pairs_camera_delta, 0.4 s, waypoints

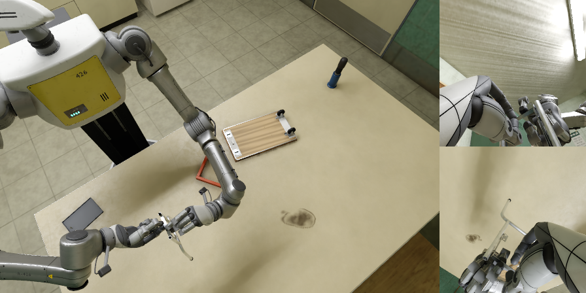R -170 232 816, 87 -44 20, 5 49 87, 4, tips 17 36 122, 18 66 124, 7 47 80, -11 43 71. L -158 250 807, -84 50 -21, 0 38 92, 0, tips 19 -45 121, 20 -56 122, 7 -49 67, -12 -47 60. Base. Camera 1894, -5 -47 -88

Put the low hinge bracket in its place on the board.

R: position x=+6 y=-3 z=+3 rotation rx=+0.0 ry=+0.0 rz=+0.1 grip=+1 thumb thumb_x=-1 thumb_y=+0 thumb_z=+0 index index_x=+0 index_y=+0 index_z=+0 middle middle_x=+0 middle_y=+0 middle_z=+0 ring ring_x=+0 ring_y=+0 ring_z=-1 | L: position x=+0 y=+0 z=+0 thumb thumb_x=+1 thumb_y=-17 thumb_z=-8 index index_x=+4 index_y=+17 index_z=-11 middle middle_x=+0 middle_y=+0 middle_z=+0 ring ring_x=+0 ring_y=+0 ring_z=+0 | base forward=+0 left=+0 turn_left=+0.0
